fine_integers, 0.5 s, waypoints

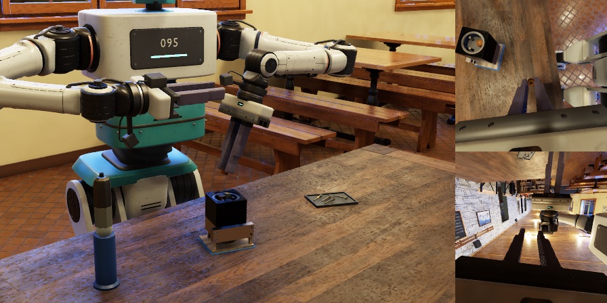R 400 -30 1076, 0 100 0, -98 0 18, 30. L 328 55 872, -1 -36 -93, -98 -16 7, 16. Base. Camera 1440 -697 1311, -79 54 -29, 56 83 2
39997,-3043,107640,-11236,13367,13399,3023,32790,5496,87247,21725,-18267,3324,1605,0,0,0

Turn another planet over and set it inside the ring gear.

39912,-2716,107651,-11216,13376,13385,3031,37241,3180,99620,16470,-13822,8498,12,-2,-4,-3
